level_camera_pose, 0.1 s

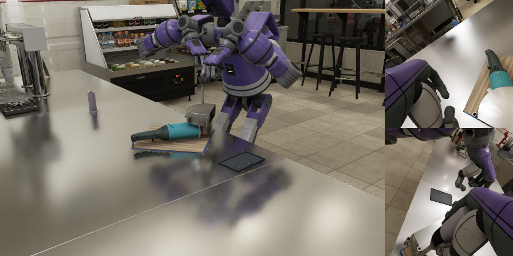R 35 300 1529, 5 100 -1, 34 -3 -94, 29, tips 16 22 125, 24 66 125, 7 66 126, -10 43 56. L 72 314 1371, -1 100 0, 76 0 65, 7, tips 18 -32 106, 18 -63 108, 6 -44 74, -10 -40 66. Base. Camera 572, -1 34 94, 100 2 0
R509575632505600499534497406029t500500500i500500500m500500500r500500500 L518578593499600500576500565007t500500500i500500500m500500500r500500500 B500500500

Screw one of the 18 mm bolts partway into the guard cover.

R509575632505600499534497406014t503531490i498485495m499485493 Lm500500499r500500499
